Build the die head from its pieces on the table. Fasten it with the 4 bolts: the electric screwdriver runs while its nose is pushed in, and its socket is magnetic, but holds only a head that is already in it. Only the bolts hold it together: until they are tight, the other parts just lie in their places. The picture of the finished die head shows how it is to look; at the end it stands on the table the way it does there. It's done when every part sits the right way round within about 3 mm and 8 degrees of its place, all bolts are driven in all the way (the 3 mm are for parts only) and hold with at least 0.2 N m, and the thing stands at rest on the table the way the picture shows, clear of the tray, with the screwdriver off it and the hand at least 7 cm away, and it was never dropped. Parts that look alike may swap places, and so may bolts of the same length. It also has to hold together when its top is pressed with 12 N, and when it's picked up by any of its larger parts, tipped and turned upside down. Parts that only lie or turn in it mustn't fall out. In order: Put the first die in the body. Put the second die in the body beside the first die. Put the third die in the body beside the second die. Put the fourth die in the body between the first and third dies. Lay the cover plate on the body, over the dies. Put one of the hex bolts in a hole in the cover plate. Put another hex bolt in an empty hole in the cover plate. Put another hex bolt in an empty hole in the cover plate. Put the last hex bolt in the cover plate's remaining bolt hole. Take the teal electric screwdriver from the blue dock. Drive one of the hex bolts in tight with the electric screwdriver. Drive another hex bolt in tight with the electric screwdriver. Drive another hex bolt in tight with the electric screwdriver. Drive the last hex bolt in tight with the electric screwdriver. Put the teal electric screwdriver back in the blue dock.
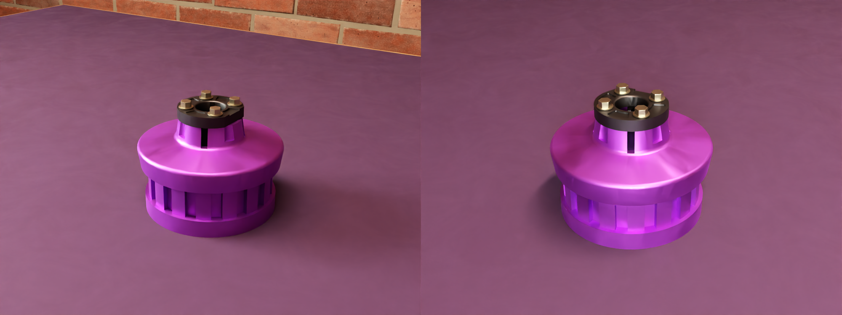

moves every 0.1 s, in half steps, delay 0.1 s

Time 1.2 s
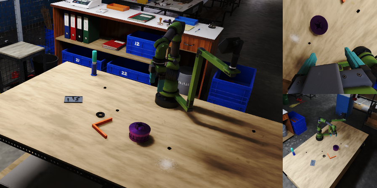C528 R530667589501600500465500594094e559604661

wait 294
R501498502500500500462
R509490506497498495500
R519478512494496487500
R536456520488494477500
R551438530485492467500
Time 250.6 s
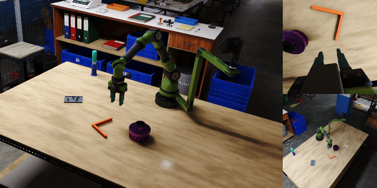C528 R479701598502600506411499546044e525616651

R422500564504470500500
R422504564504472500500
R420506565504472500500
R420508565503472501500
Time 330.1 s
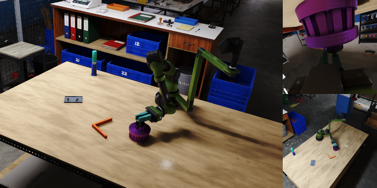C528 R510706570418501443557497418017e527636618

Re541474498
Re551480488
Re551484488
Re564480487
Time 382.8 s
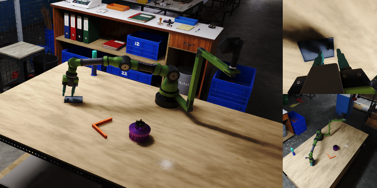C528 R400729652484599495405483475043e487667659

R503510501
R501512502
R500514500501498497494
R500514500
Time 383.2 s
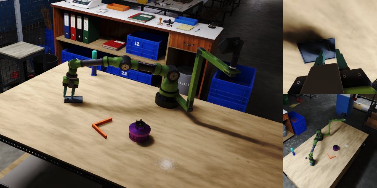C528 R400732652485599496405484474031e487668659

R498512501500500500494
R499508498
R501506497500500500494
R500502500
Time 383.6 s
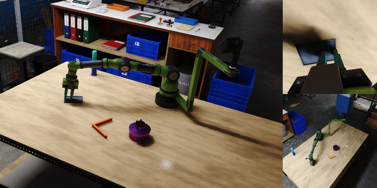C528 R400734652485599496405484474020e487669659

R500500500500500500495
hold
R500500500500500500495
hold
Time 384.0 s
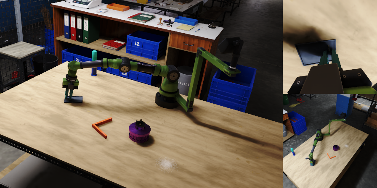C528 R400734652485599496405484474011e487669659

R500500500500500500496
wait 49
R500498500
R498490501
R497480495498500501500
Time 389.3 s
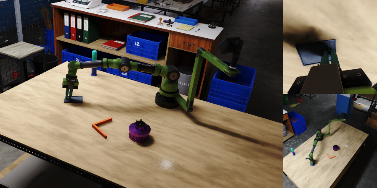C528 R400734652485599496405484474011e487669659

R495470480496498505500
R489460458493492511500
R481456434487488517500
R478456413485486521500
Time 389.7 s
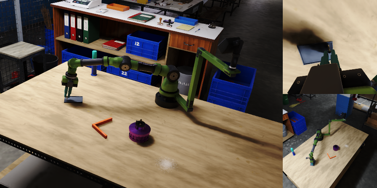C528 R398726646479597491407477471011e488664656

R479460403484484524500
R483464398482482525500e517466474
R488468395482482525500
R492470395484484524500
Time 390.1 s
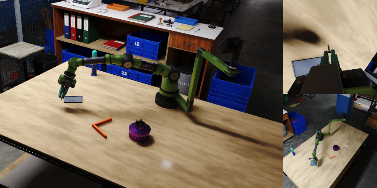C528 R394719627466591477415460465011e491659651

R498470396486484523500
R502470396487486524500
R508472397488486526500
R512472399488486526500
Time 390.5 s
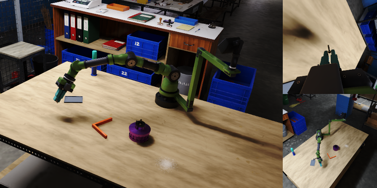C528 R394711601453579462431440461011e497652642

R517472401489488525500e522478475
R523472402491490524500
R529472401492490526500
R534474402494492525500
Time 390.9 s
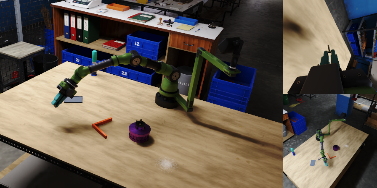C528 R397706582444568453445426461011e500648637

R540474408495492526500
R549478414498494527500
R557480421499496526500
R563484427501498525500
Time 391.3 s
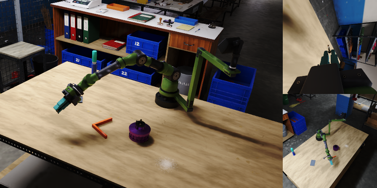C528 R406700562434554447463416460011e508644630

R569486433503498524500
R578490439507500524500e560480457
R586490448509502523500
R591492457511502522500e591484445
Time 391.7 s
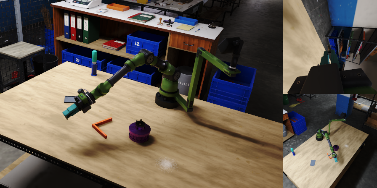C528 R422697547426542448480412457011e518639623

R591494466513504522500
R594496474515504521500
R596498484519506519500e587492471
R596502493520506518500e567486487
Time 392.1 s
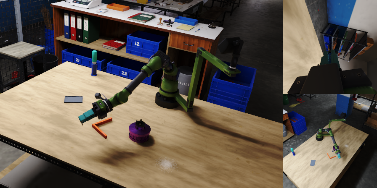C528 R442696539419534453494414449011e538636612

R598506504522506517500e548480502
R599506513524506516500e534476510
R599506520526506517500e527476514
R596504524526506517500e521480515
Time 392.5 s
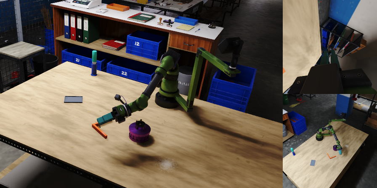C528 R464696539412530462502424435011e550632612

R595504529525506515500e517482513
R594506536527506514500e516484511
R592506545530506515500e513486511
R587506550530506515500e511490510
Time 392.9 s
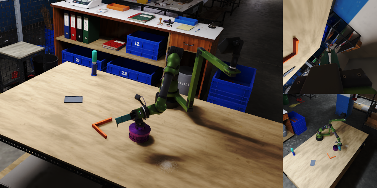C528 R486697546408526472507439421011e555627615

R584506554529508513500e509492506
R582506558530508515500e507496503
R578510563532506514500e506500499
R568516559531506512500e503506493
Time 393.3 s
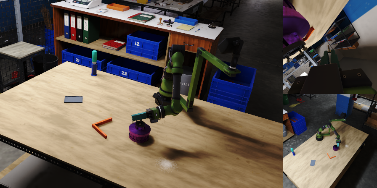C528 R505698558404521482509459409011e557625617

R555520548524506509500e499514487
R539522533518504506500e494518483
R519522516509502504500
R504520507e490516487
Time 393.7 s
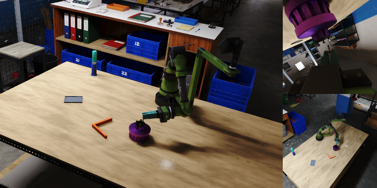C528 R517702569402517488508478403011e557627615

R500512500502500499500
R499506498e486506497
hold
hold
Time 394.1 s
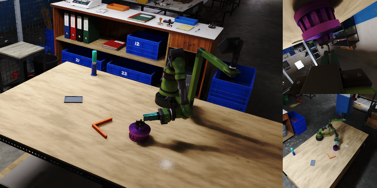C528 R518705570402517489508480402011e555629613

hold
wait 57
R502502499
R504506500
R505510501498500501500e492512491
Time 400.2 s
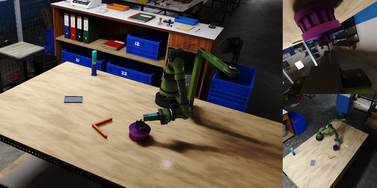C528 R518705570402517489508480402011e555630613

R503508501
R500504500e488508496
R501502502
R499502503e488504500
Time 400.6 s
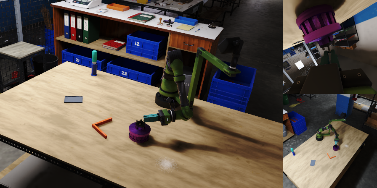C528 R519707570402516489508479403011e553632611

R500502504
R500502504507502500500e492504498
R500502500519502500500
R501504495526500501500
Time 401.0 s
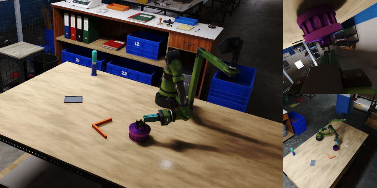C528 R519707570402516489508482402011e551632611

R502504492527500502500e498510492
R502504492523500503500
R502502496512500500500
R502500499
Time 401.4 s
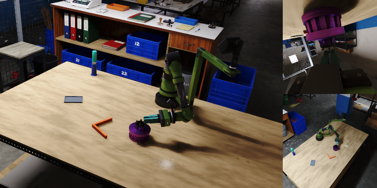C528 R519707569402516493507500400010e552634610

hold
hold
hold
R502502499
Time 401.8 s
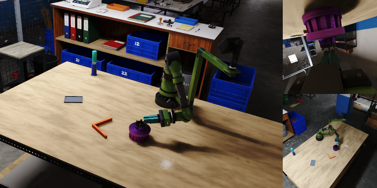C528 R519707569402517492508500400010e551634610

R502506499
R502508499
R500508500
R500506500
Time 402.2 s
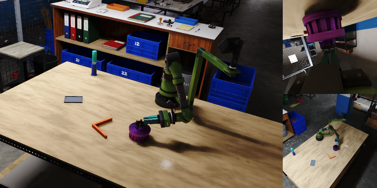C528 R519709568402517492508500400010e551635609

R500506500500500500514
R500504500500500500506
hold
hold
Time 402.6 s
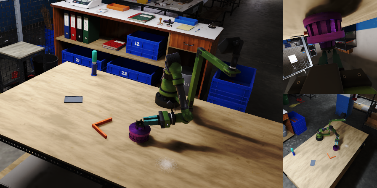C528 R519709568402517492508500400023e552635609

hold
hold
hold
hold
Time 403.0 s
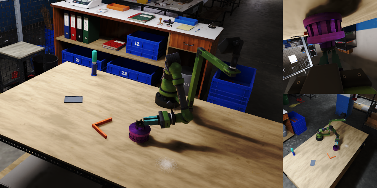C528 R519710568402517492508500400016e551635609

hold
hold
hold
hold
hold
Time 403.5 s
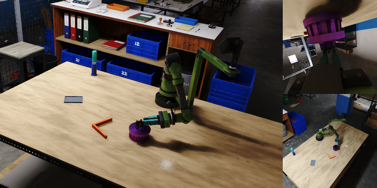C528 R519710568402517492508500400016e551635609

hold
hold
hold
hold
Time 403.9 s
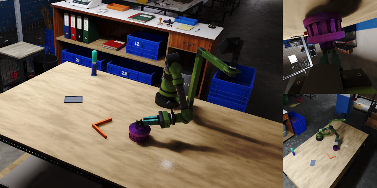C528 R519710568402517492508500400016e551635609

hold
hold
hold
hold
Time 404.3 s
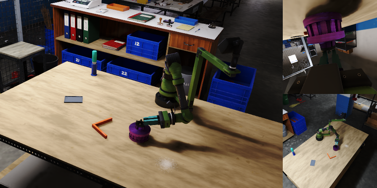C528 R519710568402517492508500400016e551635609

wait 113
R501496502e494500501
R504490502
R502480508500504500500
R501468518497508499540
